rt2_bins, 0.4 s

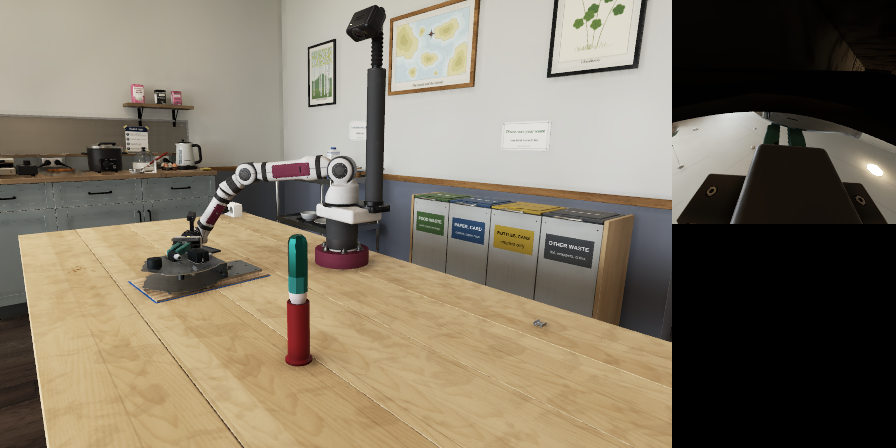R 467 -163 68, 57 82 2, -82 57 0, 10. Camera 809 1027 377, -60 -78 -19, -80 61 1

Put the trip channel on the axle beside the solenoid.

0 124 129 145 119 128 144 223
